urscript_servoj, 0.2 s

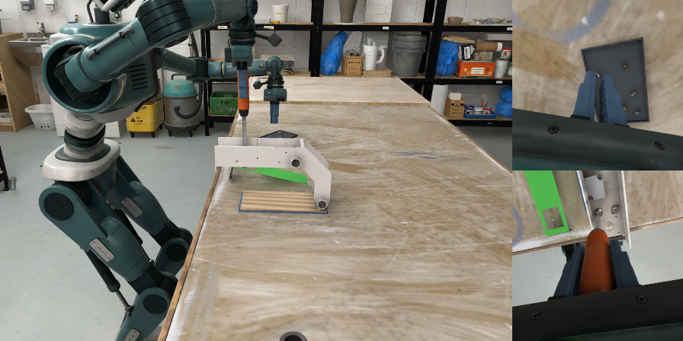R joints 120 32 -100 103 -64 91 69, 414 -101 308, 1 0 -100, 0 -100 0, 29. L joints 49 55 -41 74 -101 95 -146, 499 407 84, -1 -23 -97, -42 88 -21, 8. Torso joints 355. Base. Camera 487 -1218 560, -3 92 -39, 100 4 0
servoj([2.0903, 0.5518, -1.7393, 1.7954, -1.1256, 1.5799, 1.2117]) # right
rq_move(188) # right
servoj([0.8629, 0.9678, -0.7128, 1.2973, -1.7704, 1.6611, -2.5515]) # left
rq_move(237) # left
set_torso([0.355])
set_base([0.000, 0.000, 0.0000])

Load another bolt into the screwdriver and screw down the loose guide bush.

servoj([2.0854, 0.5484, -1.7410, 1.7982, -1.1296, 1.5734, 1.2153]) # right
rq_move(254) # right
servoj([0.8936, 0.9619, -0.7889, 1.2062, -1.9035, 1.6078, -2.7716]) # left
rq_move(234) # left
